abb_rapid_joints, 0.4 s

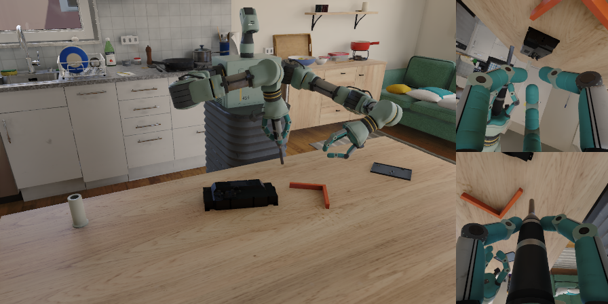R joints 95 35 -78 105 -113 110 61, 473 -100 200, -2 24 -97, -91 40 11, 23, tips 0 -22 146, 18 9 145, -15 8 144. L joints 73 26 -62 64 -90 103 37, 561 47 156, -26 -79 -55, 70 23 -67, 17, tips 0 19 144, 13 -8 142, -14 -8 142. Torso joints 271. Base. Camera 1375 -708 625, -83 38 -41, 42 91 -1
T_ROB_R: MoveAbsJ [94.5,34.9,-78.1,104.8,-113.2,109.8,60.7], vmax, fine, tool0;
T_ROB_R: g_MoveTo 23.4;
T_ROB_R: Set_thumb [0.0,-21.7,145.7];
T_ROB_R: Set_index [18.4,9.2,145.5];
T_ROB_R: Set_middle [-15.0,7.7,143.9];
T_ROB_L: MoveAbsJ [72.9,26.3,-61.8,63.9,-90.5,102.6,37.4], vmax, fine, tool0;
T_ROB_L: g_MoveTo 17.0;
T_ROB_L: Set_thumb [0.0,18.5,143.8];
T_ROB_L: Set_index [13.5,-7.5,142.4];
T_ROB_L: Set_middle [-13.5,-7.6,142.5];
Set_torso [270.8];
Set_base [0.0,0.0,0.0];

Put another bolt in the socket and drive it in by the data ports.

T_ROB_R: MoveAbsJ [81.3,33.3,-65.9,113.5,-111.1,92.7,67.5], vmax, fine, tool0;
T_ROB_R: g_MoveTo 8.5;
T_ROB_R: Set_thumb [1.0,1.3,133.7];
T_ROB_R: Set_index [-5.7,-10.0,127.5];
T_ROB_R: Set_middle [4.0,-6.1,130.0];
T_ROB_L: MoveAbsJ [81.4,32.1,-74.0,62.0,-100.4,112.3,59.4], vmax, fine, tool0;
T_ROB_L: g_MoveTo 9.7;
T_ROB_L: Set_thumb [0.0,13.9,143.4];
T_ROB_L: Set_index [8.9,-5.0,141.4];
T_ROB_L: Set_middle [-8.9,-5.1,141.4];
Set_base [0.0,-0.1,0.0];
